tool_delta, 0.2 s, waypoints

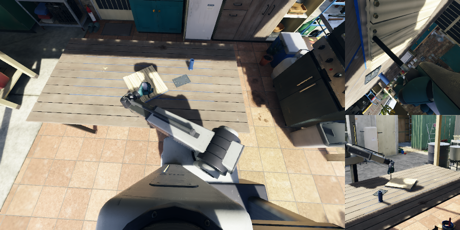R -138 746 510, 98 6 21, -22 21 95, 0, tips 35 65 102, 18 32 75, 5 29 74, -8 26 68, -20 27 69. Base. Camera 884, 0 93 36, 100 0 0

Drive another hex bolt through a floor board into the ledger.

R496524498457492498500t498502500i500500499m500500500r499502488l503500483 B500500500
